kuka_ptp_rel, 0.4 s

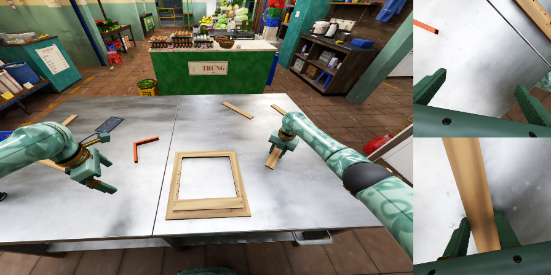R joints 63 33 -48 53 88 -104 80, 594 -372 13, -1 0 -100, -62 -79 0, 38. L joints 51 72 -48 120 109 -97 12, 424 323 134, 11 -18 -98, -86 -50 0, 110. Torso joints 288. Base. Head -2 45. Camera 168 -3 566, 71 -3 -71, -4 -100 0

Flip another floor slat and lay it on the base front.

R: PTP_REL {A1 0.90, A2 2.78, A3 1.09, A4 6.35, A5 5.08, A6 -6.07, A7 4.13}
R: GRIP(28.5)
L: PTP_REL {A1 -0.48, A2 -1.16, A3 1.17, A4 -0.69, A5 2.04, A6 2.84, A7 -3.56}
L: GRIP(62.7)
